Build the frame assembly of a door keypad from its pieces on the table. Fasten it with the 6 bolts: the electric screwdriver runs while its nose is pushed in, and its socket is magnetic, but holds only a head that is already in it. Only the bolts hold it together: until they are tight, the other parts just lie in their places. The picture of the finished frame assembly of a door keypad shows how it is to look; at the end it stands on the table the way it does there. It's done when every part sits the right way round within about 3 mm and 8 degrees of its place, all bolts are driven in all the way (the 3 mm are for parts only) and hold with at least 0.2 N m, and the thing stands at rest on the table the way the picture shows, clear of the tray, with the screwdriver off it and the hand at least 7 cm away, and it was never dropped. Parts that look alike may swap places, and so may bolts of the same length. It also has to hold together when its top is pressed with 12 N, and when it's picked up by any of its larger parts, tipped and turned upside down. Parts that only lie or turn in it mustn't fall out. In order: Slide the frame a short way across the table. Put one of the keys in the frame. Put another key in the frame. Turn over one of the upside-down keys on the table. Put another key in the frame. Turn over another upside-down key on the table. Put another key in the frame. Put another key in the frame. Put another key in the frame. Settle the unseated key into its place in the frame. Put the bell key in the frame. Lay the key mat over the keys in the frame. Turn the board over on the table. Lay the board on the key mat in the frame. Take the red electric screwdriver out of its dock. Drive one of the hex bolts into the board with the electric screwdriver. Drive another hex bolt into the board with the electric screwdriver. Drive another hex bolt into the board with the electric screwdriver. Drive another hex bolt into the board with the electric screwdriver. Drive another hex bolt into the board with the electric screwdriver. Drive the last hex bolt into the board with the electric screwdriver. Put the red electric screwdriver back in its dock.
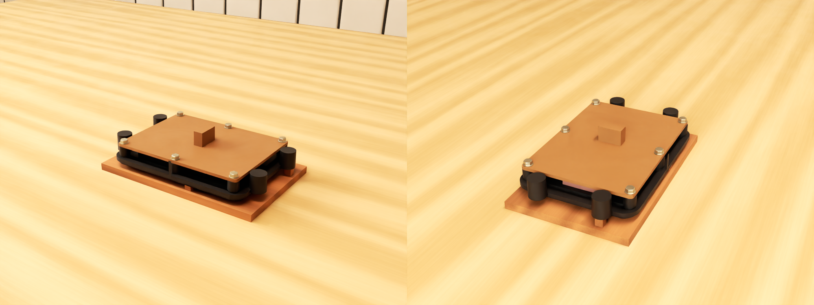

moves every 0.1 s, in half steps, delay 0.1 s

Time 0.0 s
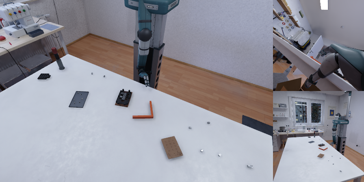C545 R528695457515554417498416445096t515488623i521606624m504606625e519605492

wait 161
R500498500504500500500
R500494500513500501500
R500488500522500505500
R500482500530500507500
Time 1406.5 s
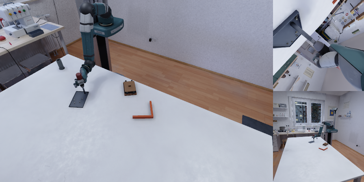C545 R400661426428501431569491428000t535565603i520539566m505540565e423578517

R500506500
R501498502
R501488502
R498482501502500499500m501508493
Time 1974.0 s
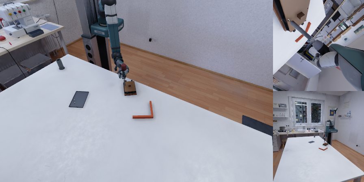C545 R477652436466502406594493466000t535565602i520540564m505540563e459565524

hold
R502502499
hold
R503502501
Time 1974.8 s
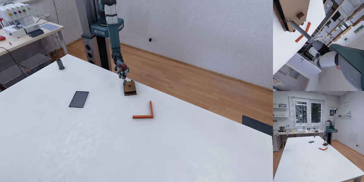C545 R477652436466503406594494466000t535565602i520540564m505540563e459565524

R499500503
R498502501
Ri501509495
R502502499m500506497
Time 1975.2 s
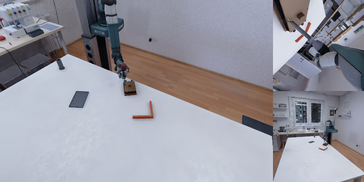C545 R477652436466503406594494466000t535565602i520540564m505540563e459565524

hold
hold
Ri501509494
Rm500505496
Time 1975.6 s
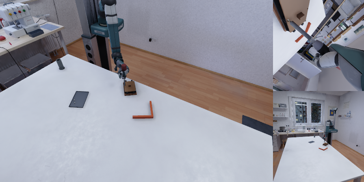C545 R477652436466503406594493466000t535565602i520540565m505540564e459565524

hold
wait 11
Rm501505495
Ri501509493
hold
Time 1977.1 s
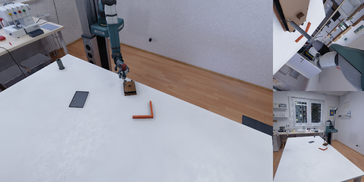C545 R477652436466503406594493466000t535565602i520540565m506540564e459565524

hold
Rm500505496
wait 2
Ri502509494
hold
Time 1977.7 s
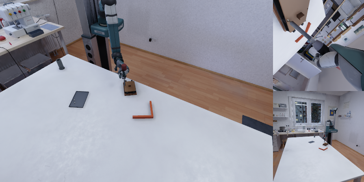C545 R477652436466503406594494466000t535565602i520540564m506540563e459565524

hold
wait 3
R500498500
R499494498i501509494
R499492498
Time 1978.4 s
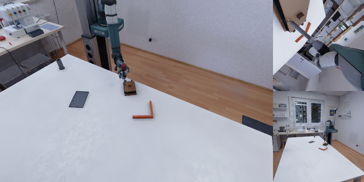C545 R477652436466503406594494466000t535565602i521540564m506540563e459565524

R498490501
R498494501m500505497
hold
hold
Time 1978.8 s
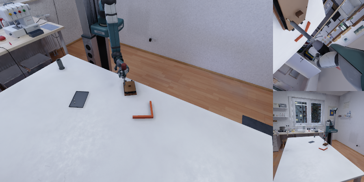C545 R477651436466502406594494466000t535565602i520540564m506540563e459564525

hold
hold
hold
hold
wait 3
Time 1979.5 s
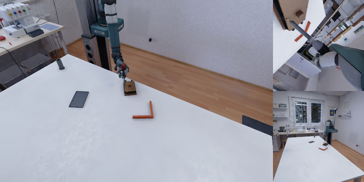C545 R477651436466502406594494466000t535565602i520540564m506540564e459565525

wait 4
Rm499506497
Ri501509495
hold
Rm500505496
